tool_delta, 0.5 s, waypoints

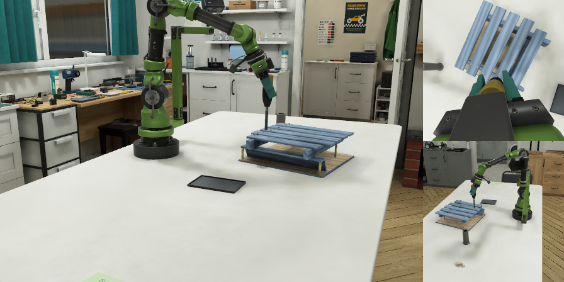R 208 196 1491, 43 90 3, -1 3 -100, 41. Camera 430, 0 24 97, 100 0 0

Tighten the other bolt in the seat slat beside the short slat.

R493517489500500500479
